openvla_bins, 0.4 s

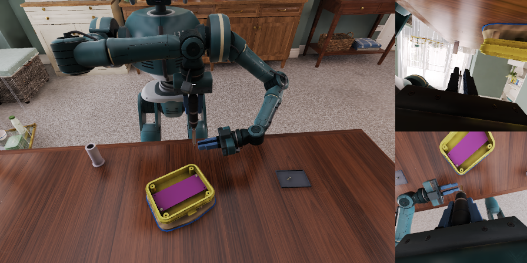R -14 -72 681, 1 73 69, -100 6 -5, 30. L 14 53 802, -98 19 8, 7 66 -75, 12. Base. Camera 1462, 0 -73 -68

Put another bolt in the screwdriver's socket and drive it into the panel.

138 158 103 128 128 128 0 165 137 128 75 164 113 27 128 128 128
